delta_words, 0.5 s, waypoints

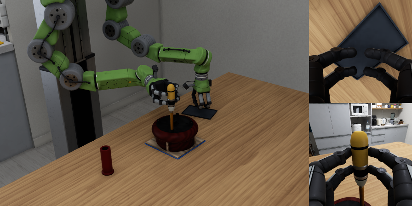R 34 641 1380, 43 0 -90, -90 1 -43, 22, tips 19 -20 145, 18 18 144, -18 19 144, -18 -19 145. L 187 849 1698, 0 100 0, -28 0 96, 11, tips 18 13 131, 18 -14 130, -18 -13 131, -18 13 131. Base. Camera 883, -2 43 90, 100 4 0

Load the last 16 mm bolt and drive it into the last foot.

R down 5 tipaway 0 close 15t500527486i499462478m499463479r499538478 L right 0 open 1t500499500i500500500m500501500r500499500 B500500500
